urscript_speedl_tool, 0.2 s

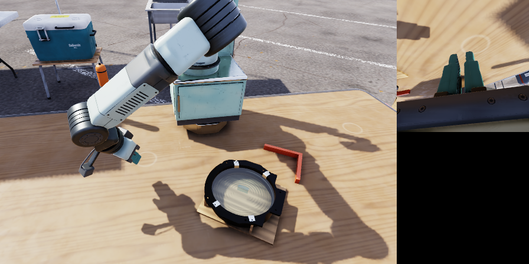R -181 497 506, 20 87 45, -89 -3 45, 12. Camera 591, 1 62 79, 100 -2 0

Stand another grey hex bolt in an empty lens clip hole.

speedl(in_tool([0.015, 0.217, 0.020, 0.13, -0.25, 0.12]), a=5)
rq_move(223)
